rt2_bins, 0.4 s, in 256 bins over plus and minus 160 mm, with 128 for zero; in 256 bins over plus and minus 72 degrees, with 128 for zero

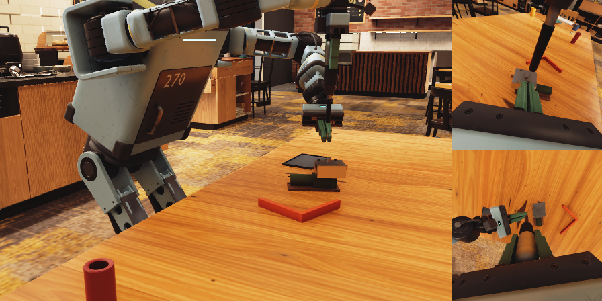R 522 58 313, -1 -1 -100, 52 -85 0, 32. L 516 67 120, 39 -80 -45, -90 -44 0, 3. Base. Camera 853 -1081 369, -48 85 -24, 87 49 -1

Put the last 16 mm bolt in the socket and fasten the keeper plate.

0 128 127 110 128 128 129 255 128 128 128 128 128 128 255 128 128 128
